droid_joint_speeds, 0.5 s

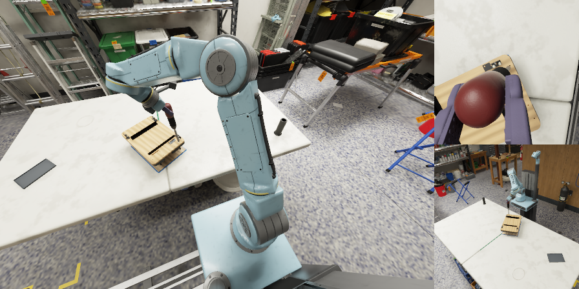R joints -2 30 46 90 -81 108 -84, 515 181 305, 13 -48 -87, -96 -27 1, 34. Torso joints 462. Base. Camera 11 159 683, 59 -21 -78, -34 -94 0

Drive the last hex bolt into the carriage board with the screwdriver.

[0.14, -0.05, 0.15, 0.15, 0.00, -0.25, -0.13, 0.64, 0.001, 0.000, 0.000, 0.000]
